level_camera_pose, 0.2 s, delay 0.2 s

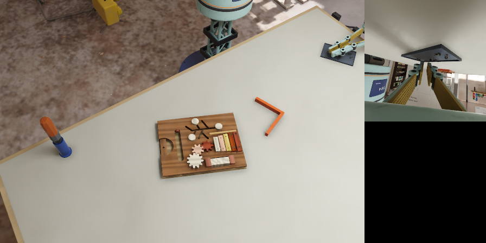R 688 1068 1089, -89 37 -25, 27 0 -96, 13. Base. Camera 1103, -1 83 55, 100 1 0
R672767522411537475527500404013 B500500500

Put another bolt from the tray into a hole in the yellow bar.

R672766522411537475527500404050
